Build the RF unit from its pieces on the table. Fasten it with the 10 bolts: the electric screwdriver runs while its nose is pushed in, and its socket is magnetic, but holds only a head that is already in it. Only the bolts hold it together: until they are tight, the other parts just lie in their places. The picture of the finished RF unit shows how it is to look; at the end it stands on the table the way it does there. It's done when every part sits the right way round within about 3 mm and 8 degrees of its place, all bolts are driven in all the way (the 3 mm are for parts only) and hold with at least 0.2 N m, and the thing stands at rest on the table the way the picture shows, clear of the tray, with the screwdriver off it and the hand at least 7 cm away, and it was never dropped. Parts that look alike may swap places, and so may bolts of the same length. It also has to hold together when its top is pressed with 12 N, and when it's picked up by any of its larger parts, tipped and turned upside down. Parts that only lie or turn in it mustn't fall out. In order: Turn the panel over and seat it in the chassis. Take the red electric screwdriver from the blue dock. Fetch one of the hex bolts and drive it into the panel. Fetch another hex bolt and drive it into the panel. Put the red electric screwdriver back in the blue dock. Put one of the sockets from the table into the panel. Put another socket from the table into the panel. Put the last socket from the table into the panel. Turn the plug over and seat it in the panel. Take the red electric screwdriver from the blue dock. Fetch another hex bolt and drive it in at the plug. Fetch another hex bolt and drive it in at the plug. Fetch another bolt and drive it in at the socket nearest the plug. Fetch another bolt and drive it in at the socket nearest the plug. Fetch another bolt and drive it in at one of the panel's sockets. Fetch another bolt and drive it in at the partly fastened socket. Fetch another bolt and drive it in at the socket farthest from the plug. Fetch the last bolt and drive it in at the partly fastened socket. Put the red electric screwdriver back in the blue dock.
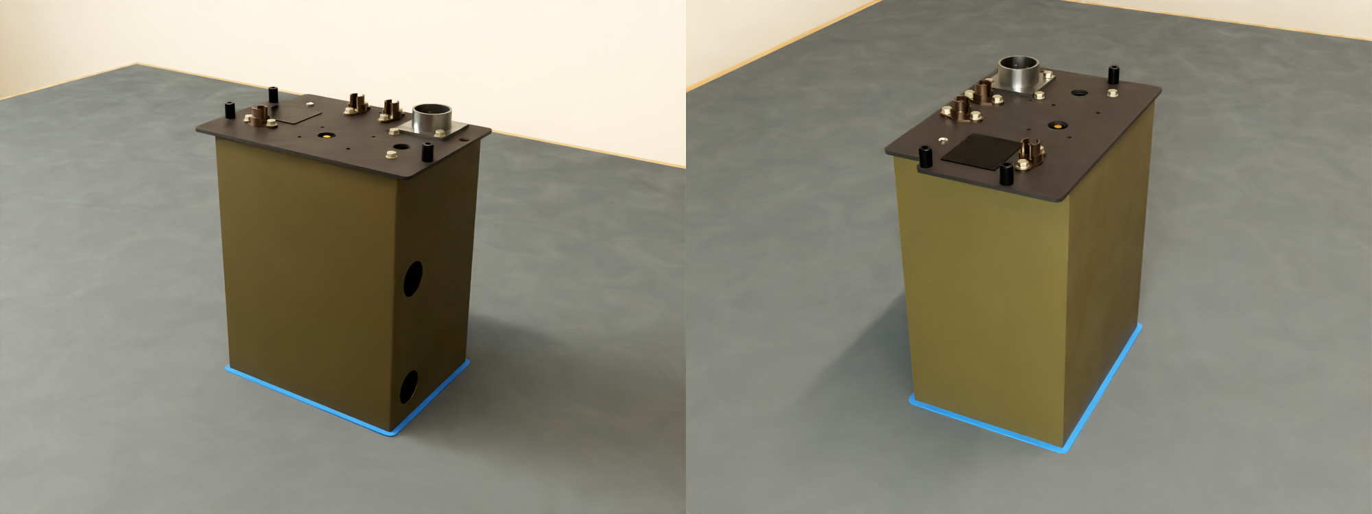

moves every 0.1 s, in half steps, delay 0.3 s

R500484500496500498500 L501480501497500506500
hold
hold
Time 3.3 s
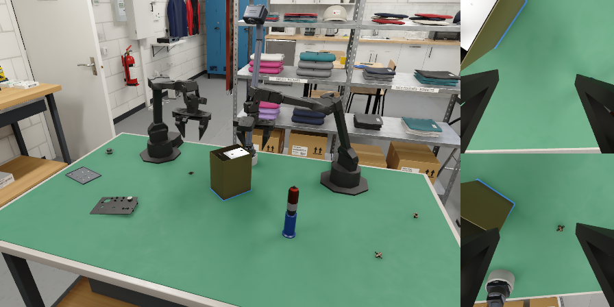C527 R465625528499600502404499529066 L523625505502600500595498470066

hold
hold
R501484501496500496500
hold
hold
hold
hold
hold
hold
hold
hold
hold
hold
hold
hold
hold
hold
hold
hold
hold
hold
hold
hold
hold
hold
hold
hold
hold
hold
hold
hold
hold
hold
hold
hold
hold
hold
hold
hold
hold
hold
L501480501
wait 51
R501482501494498497500 L503480503498502507500
R505482506493486493500 L501476510500514511500
R512480510489472488500 L501472518499528517500
R521480516485456481500 L500464527499544523500
R528476518481446477500 L502458534497556530500
R533476521476436474500 L501458543496566534500
R536476524473430474500 L503458547493572539500
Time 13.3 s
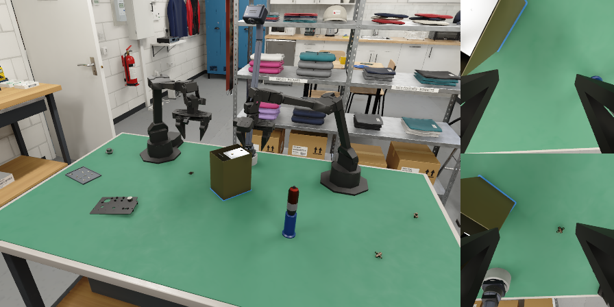C527 R466626528501600501402501521066 L523626505500600501592501462066

R539474527468426472500 L504460548490574542500
R539472530466426472500 L507460551488574543500
R539470530461428473500 L509462551484574545500
R536470530460430474500 L512462551481572545500
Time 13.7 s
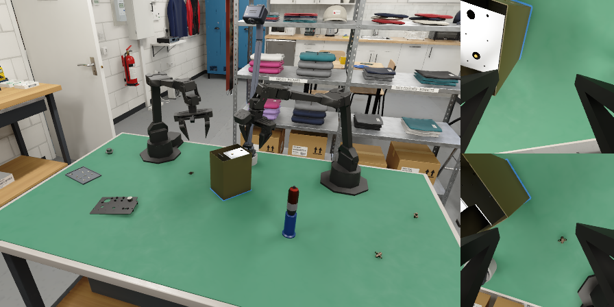C527 R470626530514599494402513485066 L523623511485599503572513431066

R533470530457432477500 L515464552479568544500
R529470528457436477500 L518468549477564543500
R524470526457444480500 L520470545477556540500
R520470525458452481500 L520472539477550537500
